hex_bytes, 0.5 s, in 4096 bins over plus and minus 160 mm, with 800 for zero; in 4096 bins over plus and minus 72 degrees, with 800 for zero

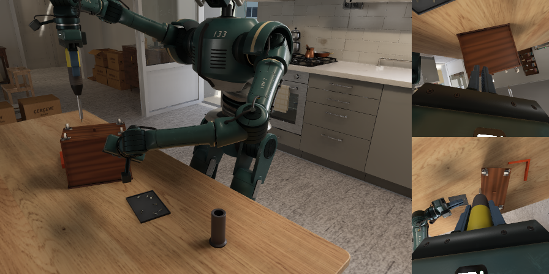R -400 168 943, 0 100 0, -54 0 84, 37. L -272 411 867, -45 50 74, -87 -43 -24, 7. Base. Camera 577, 0 38 93, 100 -1 0

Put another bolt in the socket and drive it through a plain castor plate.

9B59D89B1800800800FDF9C054579FA029A8BCFD86800800800
